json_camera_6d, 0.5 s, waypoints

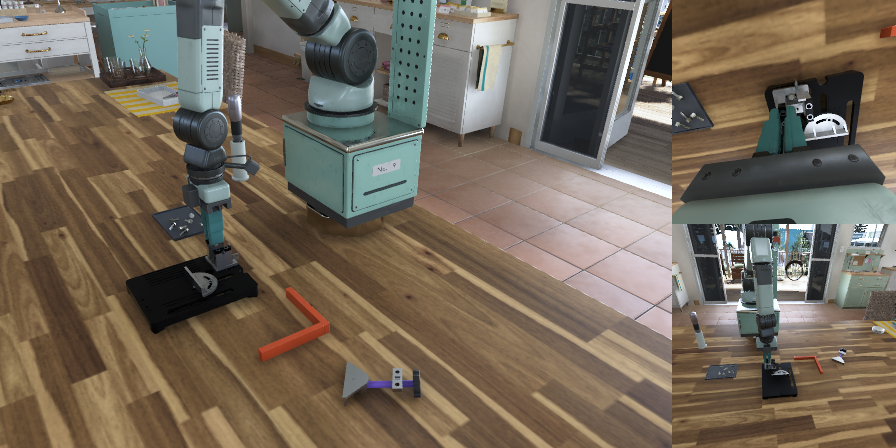R -240 23 1077, 0 88 47, 57 39 -73, 10. Camera 613, 1 -88 -47
{"arm": {"position": [-0.240, 0.023, 1.077], "rotation": [0.825, -0.269, 0.498, 0.566, 0.390, -0.726], "gripper": 0.010}}

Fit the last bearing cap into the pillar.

{"arm": {"position": [-0.239, 0.029, 1.081], "rotation": [0.824, -0.269, 0.498, 0.566, 0.390, -0.726], "gripper": 0.000}}
